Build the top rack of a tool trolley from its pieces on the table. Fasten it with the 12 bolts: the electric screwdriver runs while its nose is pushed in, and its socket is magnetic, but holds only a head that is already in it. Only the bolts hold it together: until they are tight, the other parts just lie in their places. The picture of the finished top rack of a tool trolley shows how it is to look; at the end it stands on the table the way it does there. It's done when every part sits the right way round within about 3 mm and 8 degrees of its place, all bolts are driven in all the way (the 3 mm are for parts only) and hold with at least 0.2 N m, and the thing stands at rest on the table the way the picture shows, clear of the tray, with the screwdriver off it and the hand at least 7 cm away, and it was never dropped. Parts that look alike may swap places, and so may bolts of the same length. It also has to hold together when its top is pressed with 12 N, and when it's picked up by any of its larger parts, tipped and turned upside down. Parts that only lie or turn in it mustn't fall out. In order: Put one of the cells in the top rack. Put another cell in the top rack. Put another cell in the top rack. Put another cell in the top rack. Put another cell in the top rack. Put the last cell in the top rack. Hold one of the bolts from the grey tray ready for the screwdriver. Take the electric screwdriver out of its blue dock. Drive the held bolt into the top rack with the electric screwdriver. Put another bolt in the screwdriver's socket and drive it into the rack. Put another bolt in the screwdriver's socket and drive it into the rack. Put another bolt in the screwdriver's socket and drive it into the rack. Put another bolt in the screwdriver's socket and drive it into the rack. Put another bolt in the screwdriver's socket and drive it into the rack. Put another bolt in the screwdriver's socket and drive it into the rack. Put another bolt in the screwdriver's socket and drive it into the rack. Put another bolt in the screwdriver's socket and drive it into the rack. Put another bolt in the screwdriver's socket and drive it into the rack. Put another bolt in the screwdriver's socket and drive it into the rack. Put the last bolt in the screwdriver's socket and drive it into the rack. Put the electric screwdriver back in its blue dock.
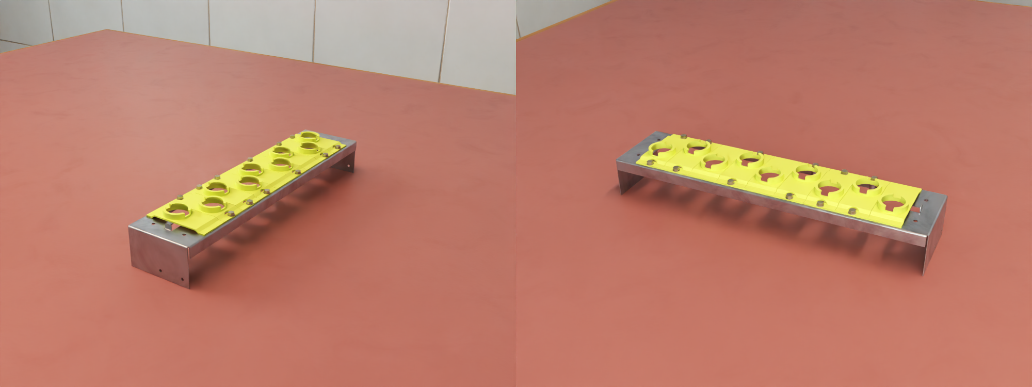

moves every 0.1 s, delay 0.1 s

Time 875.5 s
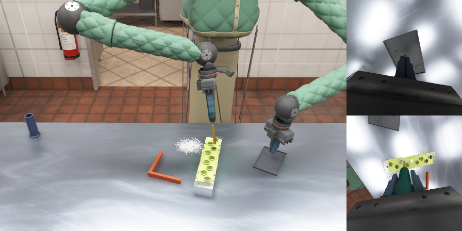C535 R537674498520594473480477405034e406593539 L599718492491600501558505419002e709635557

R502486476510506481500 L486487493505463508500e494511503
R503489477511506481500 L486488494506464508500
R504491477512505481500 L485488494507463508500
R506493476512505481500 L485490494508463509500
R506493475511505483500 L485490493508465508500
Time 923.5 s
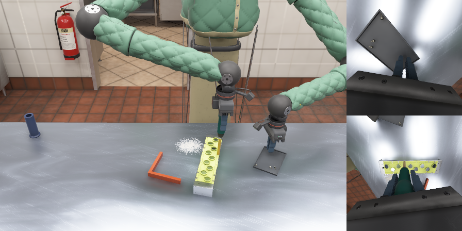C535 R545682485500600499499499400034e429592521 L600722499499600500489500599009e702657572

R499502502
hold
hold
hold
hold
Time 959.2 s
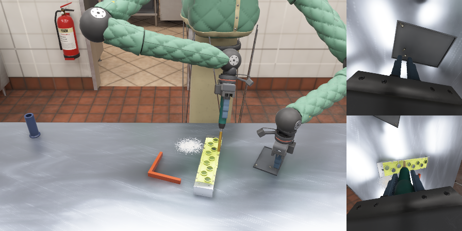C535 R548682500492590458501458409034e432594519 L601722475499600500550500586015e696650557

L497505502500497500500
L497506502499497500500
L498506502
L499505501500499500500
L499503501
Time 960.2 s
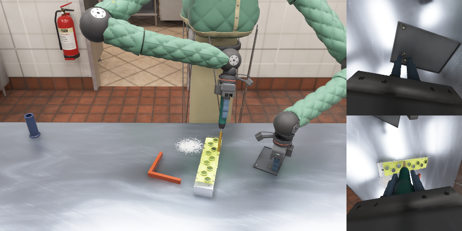C535 R548682500492590458501458409034e432594519 L600726476499600500546500589007e695651558

hold
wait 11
L499497501
L499496502
L499494503500497500500
L499493506500494500500
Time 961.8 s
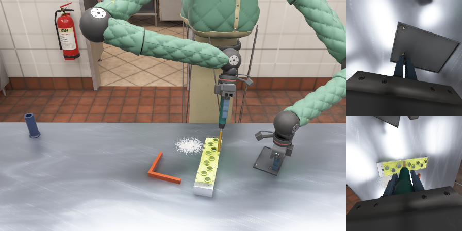C535 R548682500492590458501458409034e432594519 L600726476499600500546500589007e695651558

L497494511500488500500
L495495516499482500500
L495498517499480499500
L496500515500483499500e496509505
L497502510500488500500
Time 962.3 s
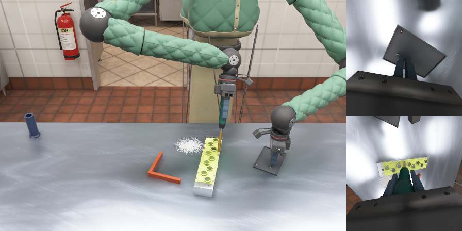C535 R548682500492590458501457409034e432594519 L598724483500600500519500598007e696655563

L498503504500494500500
L499503502500498500500
L499502501500499500504
L500501501
hold
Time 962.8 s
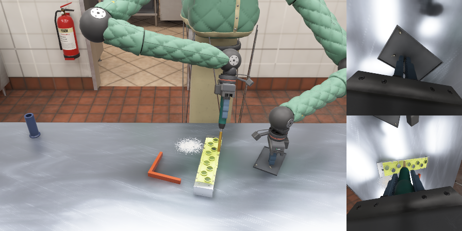C535 R548682500492590458501458409034e432594519 L598726484499600500513500599008e695657564

hold
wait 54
L501498501500501500500
L502498500
L504498500500501500500
L504499500500502500500
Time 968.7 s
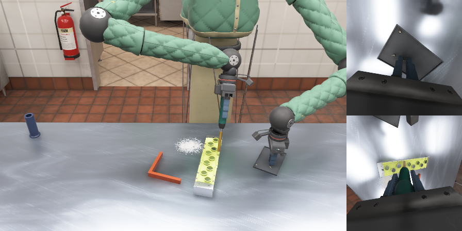C535 R548682500492590458501458409034e432594519 L599726483499600500514500599011e696656564

L505499500
L504499500
L503499501499501500500
hold
hold
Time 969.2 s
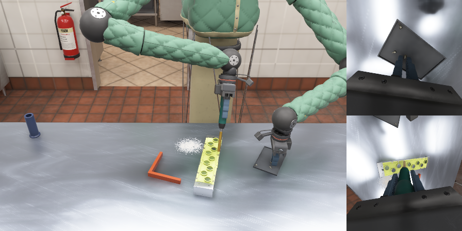C535 R548682500492590458501458409034e432594519 L600726483499600500516501599011e697656564

hold
L500499501500500499490
hold
hold
hold
hold
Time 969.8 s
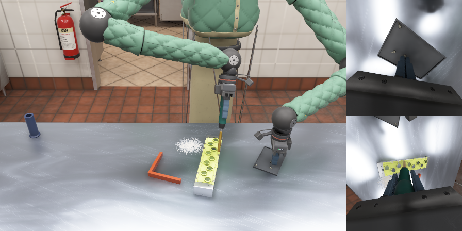C535 R548682500492590458501458409034e432594519 L601726483500600499516501599001e697655564

hold
hold
hold
hold
hold
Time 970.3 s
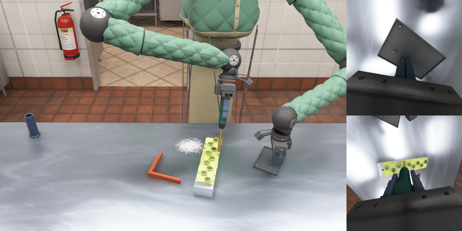C535 R548682500492590458501458409034e432594519 L601726483500600499516501599002e697655564

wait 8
R499497500501500498500 L499498501
R498494498501501496500 L499496501
R496490494503502492500 L497491500500500502500
R495487491505503488500 L494485499500499504500
R494485489506504485500 L486478499500498508500
R493483487508505482500 L476472498501497513500e496500497
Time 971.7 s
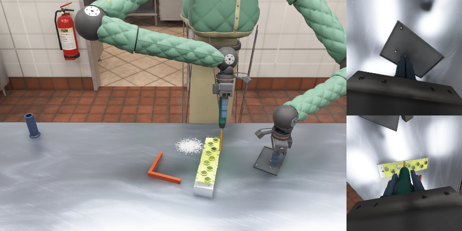C535 R547678496503593463493463407034e423593525 L599723483496600499515501599002e698655565

R492483486509506481500 L467468494501495520500
R492485485509506481500 L460466490502494525500
R493487485510505481500 L456469490502494527500
R493488484510505482500e479501519 L456472491502495526500
R494489484510505482500 L461476493502495523500
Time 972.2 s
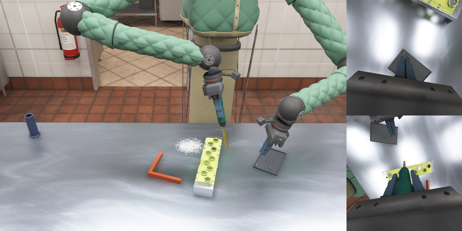C535 R544672490527593476477482404034e410593535 L583709479463593500507502600002e695658566

R495490484511505482500 L469479495502496519500
R496492485512505482500 L480485498502497513500
R497493486512505482500 L490491499501499507500
R497495488511504484500 L496496500500500503500
R498495489510503486500 L498498501500500502500
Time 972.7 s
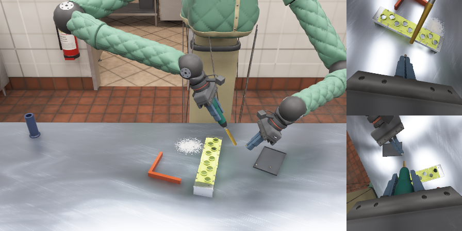C535 R541668481556582492466513407034e401597545 L569700476438579500501500600002e689664569

R499496491507503490500 L500498501
R499498495504502494500
R500498498502501497500
hold
hold
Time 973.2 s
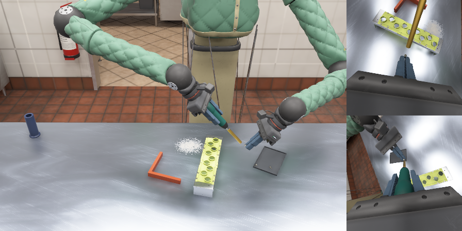C535 R540668477566575497466526410034e400601547 L569700476437578501501500600002e689665569

hold
hold
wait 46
R503499501e506501493
R506501501 Le498498494
R509502501
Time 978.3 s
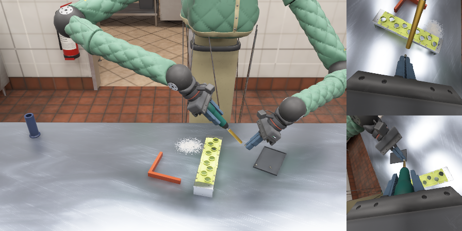C535 R541668477566575497466527410034e401600547 L569700476438578500501500600002e689665569

R510502501
R509504501
R507503501 L501498501
R505502501
R505502502
